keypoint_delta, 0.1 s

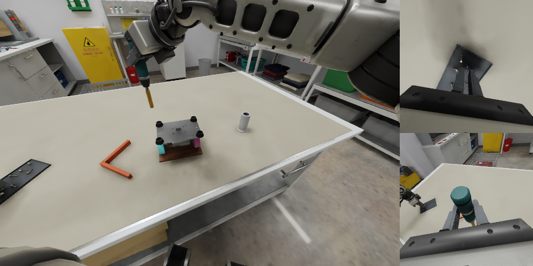R -163 88 397, -73 50 47, 54 0 84, 31. L -614 382 197, 0 100 0, -100 0 -2, 10. Base. Head 13 42. Camera 413, 0 67 75, 100 0 0

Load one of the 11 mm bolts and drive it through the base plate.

R500500499506499509495499493 L501512500500500500500500500 B500500500 E500500
